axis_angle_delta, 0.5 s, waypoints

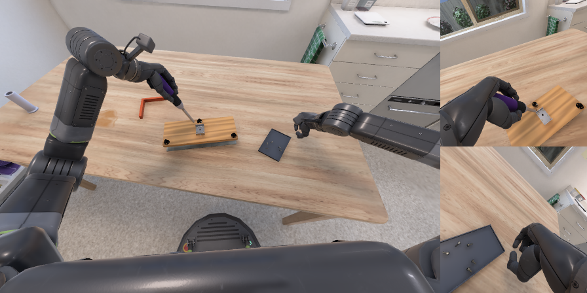R 471 -352 57, 0 0 -100, 99 -12 0, 1, tips 17 36 106, 18 59 108, 7 44 74, -10 40 66, -21 39 60. L 534 132 223, -7 -36 -93, -99 11 3, 22, tips 15 -27 124, 24 -63 125, 6 -67 124, -10 -43 57, -22 -42 51. Base. Head -3 53. Camera 108 -5 556, 53 -3 -85, -6 -100 0

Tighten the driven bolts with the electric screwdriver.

right position: 0.0 0.0 0.0; gripper: 0.1; thumb: 0.0 0.0 0.0; index: 0.0 0.0 0.0; middle: 0.0 0.0 0.0; ring: 0.0 0.0 0.0; little: 0.0 0.0 0.0
left position: 0.0 0.0 0.1; gripper: 0.8; thumb: 0.0 -2.2 -0.7; index: -0.1 0.7 -0.3; middle: 0.0 1.0 -0.4; ring: 0.0 0.0 -0.1; little: 0.0 0.0 0.0
base: 0.0 0.0 0.0
